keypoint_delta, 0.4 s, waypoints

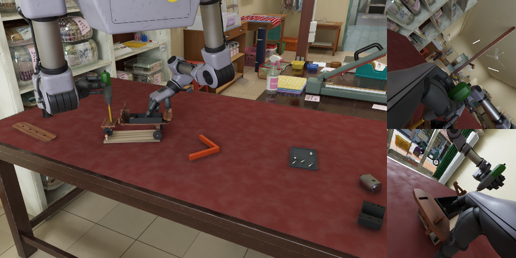R -162 561 1299, -22 97 -14, -81 -26 -52, 71, tips 15 -13 123, 26 103 125, 5 44 74, -11 40 66, -27 38 60. L -356 389 1256, 100 -2 5, 5 4 -100, 25, tips 15 -25 125, 22 -65 126, 5 -65 126, -12 -66 121, -31 -59 109. Base. Camera 1391, 0 43 90, 100 1 0

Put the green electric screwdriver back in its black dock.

R500503499493496495516506510t500500500i498487502m500500499r500500500l500500500 L500491500500501515502503485t502465486i499521493m500510497r498503499l498501500 B500500500
